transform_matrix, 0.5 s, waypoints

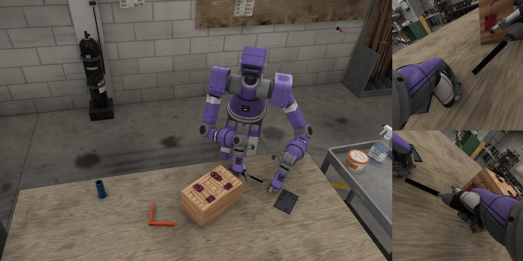R 479 26 47, 1 -8 -100, 99 16 -1, 0, tips 65 96 78, 21 30 73, 5 27 62, -11 24 59. L 482 224 -5, 0 -28 -96, -100 9 -3, 0, tips 18 -40 105, 19 -54 106, 7 -45 63, -10 -42 56. Base. Camera 1686 42 1386, -75 -17 -64, -25 97 3
right matrix: -0.160 0.987 0.006 0.479 0.984 0.159 -0.080 0.026 -0.080 -0.007 -0.997 0.047; gripper: 0.000; thumb: 0.065 0.096 0.078; index: 0.021 0.030 0.073; middle: 0.005 0.027 0.062; ring: -0.011 0.024 0.059
left matrix: -0.090 -0.996 0.001 0.482 -0.957 0.086 -0.275 0.224 0.274 -0.026 -0.961 -0.005; gripper: 0.000; thumb: 0.018 -0.040 0.105; index: 0.019 -0.054 0.106; middle: 0.007 -0.045 0.063; ring: -0.010 -0.042 0.056
base: 0.000 0.000 0.000

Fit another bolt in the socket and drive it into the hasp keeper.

right matrix: 0.011 1.000 0.010 0.467 0.998 -0.012 0.069 0.046 0.069 0.010 -0.998 -0.004; thumb: 0.065 0.095 0.080; index: 0.021 0.029 0.069; middle: 0.005 0.030 0.060; ring: -0.011 0.026 0.054
left matrix: -0.090 -0.996 0.001 0.482 -0.957 0.086 -0.275 0.224 0.274 -0.026 -0.961 -0.006; thumb: 0.018 -0.041 0.104; index: 0.019 -0.053 0.105; ring: -0.010 -0.042 0.057
